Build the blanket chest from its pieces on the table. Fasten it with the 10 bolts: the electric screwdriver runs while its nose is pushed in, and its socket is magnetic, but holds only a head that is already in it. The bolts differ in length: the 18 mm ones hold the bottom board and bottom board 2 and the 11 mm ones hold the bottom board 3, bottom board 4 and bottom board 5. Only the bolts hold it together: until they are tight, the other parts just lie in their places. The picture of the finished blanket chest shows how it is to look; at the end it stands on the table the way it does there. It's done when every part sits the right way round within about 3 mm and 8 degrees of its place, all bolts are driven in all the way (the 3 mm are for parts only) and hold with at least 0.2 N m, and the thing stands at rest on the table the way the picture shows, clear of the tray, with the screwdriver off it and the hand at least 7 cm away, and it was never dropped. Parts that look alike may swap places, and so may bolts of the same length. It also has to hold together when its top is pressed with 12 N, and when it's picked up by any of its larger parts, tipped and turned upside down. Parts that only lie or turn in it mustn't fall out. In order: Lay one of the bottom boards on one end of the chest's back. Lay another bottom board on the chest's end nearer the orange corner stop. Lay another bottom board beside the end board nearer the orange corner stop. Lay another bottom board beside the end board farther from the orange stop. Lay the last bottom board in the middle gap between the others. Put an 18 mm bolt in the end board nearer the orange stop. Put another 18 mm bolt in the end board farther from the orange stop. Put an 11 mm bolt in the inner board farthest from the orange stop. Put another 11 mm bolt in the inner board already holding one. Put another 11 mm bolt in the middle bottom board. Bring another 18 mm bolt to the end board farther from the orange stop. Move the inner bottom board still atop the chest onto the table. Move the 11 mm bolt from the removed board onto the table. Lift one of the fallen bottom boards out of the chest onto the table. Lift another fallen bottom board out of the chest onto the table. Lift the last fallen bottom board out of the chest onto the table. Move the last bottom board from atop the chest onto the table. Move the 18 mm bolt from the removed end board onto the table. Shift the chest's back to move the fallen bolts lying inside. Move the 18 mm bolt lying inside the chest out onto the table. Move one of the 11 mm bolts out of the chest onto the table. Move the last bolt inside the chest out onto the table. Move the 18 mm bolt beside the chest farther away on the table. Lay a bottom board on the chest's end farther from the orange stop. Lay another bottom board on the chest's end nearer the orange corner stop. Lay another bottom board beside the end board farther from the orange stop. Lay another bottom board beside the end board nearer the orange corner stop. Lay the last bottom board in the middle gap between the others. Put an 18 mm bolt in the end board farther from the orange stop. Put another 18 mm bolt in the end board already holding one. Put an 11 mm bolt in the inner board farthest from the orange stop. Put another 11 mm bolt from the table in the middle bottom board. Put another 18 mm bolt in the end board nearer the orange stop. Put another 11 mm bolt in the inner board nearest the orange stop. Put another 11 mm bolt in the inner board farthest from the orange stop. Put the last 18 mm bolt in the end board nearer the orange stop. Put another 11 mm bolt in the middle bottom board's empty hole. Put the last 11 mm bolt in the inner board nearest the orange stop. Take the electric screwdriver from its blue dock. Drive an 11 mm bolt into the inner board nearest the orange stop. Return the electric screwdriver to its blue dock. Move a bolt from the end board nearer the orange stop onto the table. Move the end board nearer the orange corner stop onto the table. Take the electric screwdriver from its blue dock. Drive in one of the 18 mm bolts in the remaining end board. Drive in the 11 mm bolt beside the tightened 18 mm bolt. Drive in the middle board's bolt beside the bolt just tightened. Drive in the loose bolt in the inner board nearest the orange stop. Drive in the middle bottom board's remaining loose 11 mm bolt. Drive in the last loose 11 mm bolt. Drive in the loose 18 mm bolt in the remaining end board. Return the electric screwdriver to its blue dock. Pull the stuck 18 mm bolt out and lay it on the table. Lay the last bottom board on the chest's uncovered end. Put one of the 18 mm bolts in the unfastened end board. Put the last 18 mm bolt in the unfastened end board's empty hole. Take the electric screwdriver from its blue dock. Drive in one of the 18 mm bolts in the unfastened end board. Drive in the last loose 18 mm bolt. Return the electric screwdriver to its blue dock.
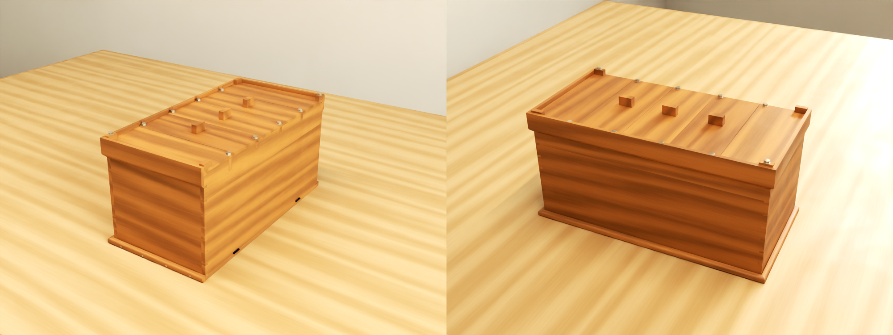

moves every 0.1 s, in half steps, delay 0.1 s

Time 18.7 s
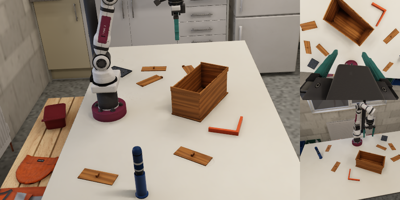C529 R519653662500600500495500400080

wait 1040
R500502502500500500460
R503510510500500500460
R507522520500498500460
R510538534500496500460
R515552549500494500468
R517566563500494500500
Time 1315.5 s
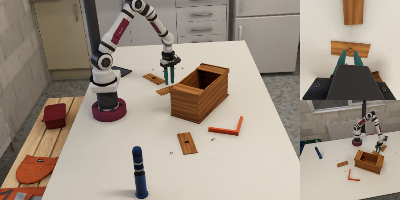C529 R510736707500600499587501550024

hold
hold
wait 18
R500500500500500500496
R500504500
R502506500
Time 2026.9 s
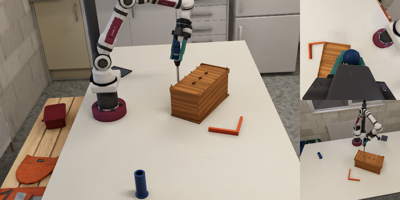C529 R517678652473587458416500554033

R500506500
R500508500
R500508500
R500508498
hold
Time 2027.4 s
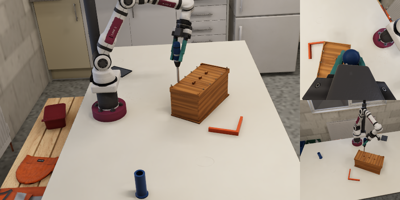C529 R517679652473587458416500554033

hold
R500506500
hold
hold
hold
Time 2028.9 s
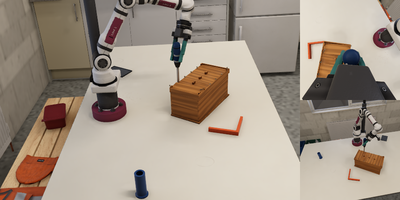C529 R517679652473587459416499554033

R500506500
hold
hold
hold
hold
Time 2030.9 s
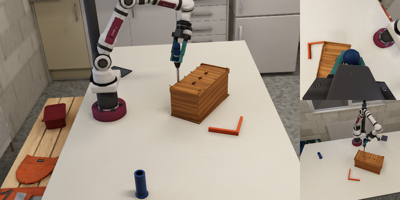C529 R517680652473587458416500554033

R500504500
R502498500500496500500
R502492500500492500500
R502488500
R500488498
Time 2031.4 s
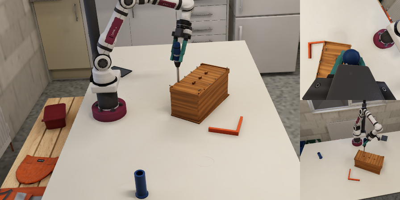C529 R517679652473586457415499552033

R500488498
R500494500
hold
hold
hold
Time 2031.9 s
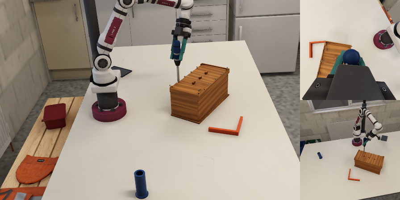C529 R517677652474587457414500551033

hold
hold
hold
hold
hold
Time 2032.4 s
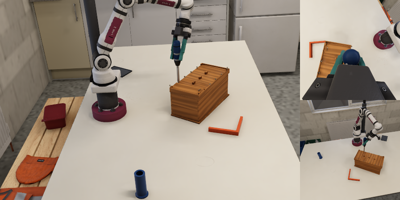C529 R517677652474587457414500551033

hold
hold
hold
hold
hold
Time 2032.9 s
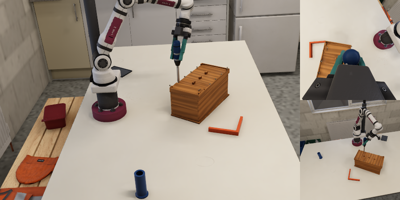C529 R517677652474587457414500551033

hold
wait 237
R500496500
R500490500
R500482498502498500500
R498474494504496500500
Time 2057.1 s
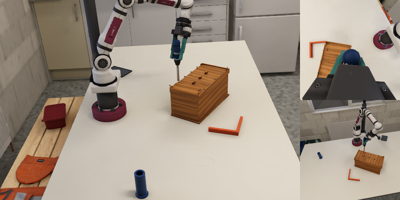C529 R517676651474587457414500551033

R493472482510492501500
R486474463518486505500
R481486439524476505500
R474500419528470504500
R469506408528468502500
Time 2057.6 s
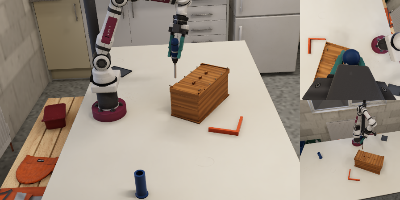C529 R514671642478592468408491538033

R471502403526468499500
R470498399522468497500
R472496399518470495500
R472498397514470493500
R472502395510472491500
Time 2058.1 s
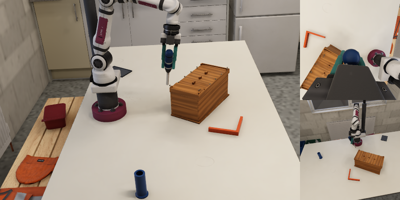C529 R506672613488598485401489505033

R470504393508472492500
R472502391508474492500
R472502389505474490500
R474502389503474490500
R472504393501472488500
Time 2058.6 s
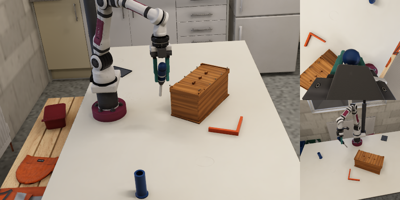C529 R499673588499600491401498483033

R470506397499474488500
R468506396497474488500
R470504393495474488500
R472504391493474486500
R470506391491474486500
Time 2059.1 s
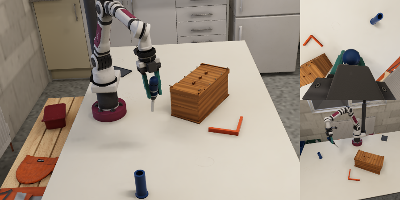C529 R491674561512599493409508460033

R468510390489472487500
R468514388485472485500
R472516387481470485500
R476516387479470487500
R478518391475470487500
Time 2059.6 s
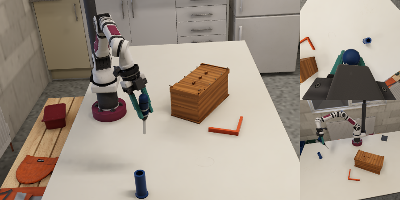C529 R483678529528595487426513434033

R476524395469468488500
R477530409469470490500
R482532429473476491500
R489528453480484495500
R496520472486490497500
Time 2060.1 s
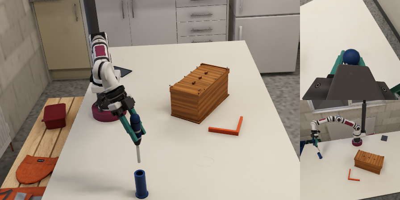C529 R478685509540588476443503418033

R499512488
hold
hold
hold
hold
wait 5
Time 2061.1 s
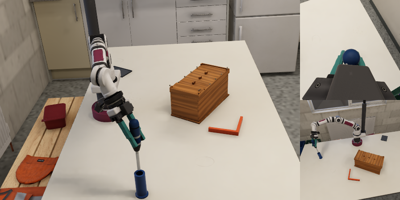C529 R478687507542587473446500416033

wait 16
R500502500
R500506498
R500512500
R498518500
R500532502
R500544502
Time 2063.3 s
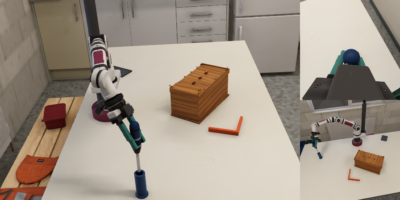C529 R477691507542587473446500416033

R500556502
R498566500
R498566500
R498558500
R498544500
